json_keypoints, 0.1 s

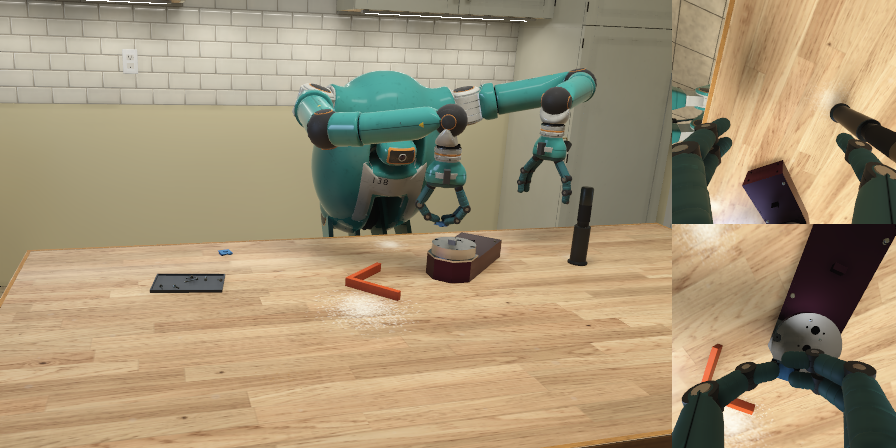R 588 -49 121, -1 0 -100, 37 93 0, 5, tips 0 -13 130, 12 6 129, -12 12 131. L 450 298 152, 0 0 -100, 94 33 -1, 116, tips 0 67 145, 12 -66 147, -12 -66 147. Base. Camera 1914 -671 527, -92 26 -28, 26 97 4
{"right": {"points": [588.6, -48.5, 240.6, 583.2, -60.1, 120.6, 592.5, -37.0, 120.6], "thumb": [0.0, -13.2, 129.9], "index": [11.5, 6.0, 129.5], "middle": [-11.5, 11.5, 130.8]}, "left": {"points": [450.5, 298.5, 271.7, 514.0, 320.9, 151.3, 385.9, 275.4, 152.1], "thumb": [0.0, 67.0, 145.4], "index": [11.5, -66.2, 146.7], "middle": [-11.5, -65.9, 146.6]}, "base": [0.0, 0.0, 0.000]}

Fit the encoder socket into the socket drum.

{"right": {"points": [591.9, -20.4, 233.3, 588.5, -30.0, 113.3, 596.3, -11.6, 113.3], "thumb": [0.0, -10.2, 127.7], "index": [11.5, 6.6, 128.7], "middle": [-11.5, 6.8, 128.5]}, "left": {"points": [450.5, 298.4, 271.4, 514.0, 320.7, 151.0, 385.9, 275.2, 151.8], "index": [11.5, -66.4, 146.7], "middle": [-11.5, -66.2, 146.5]}}
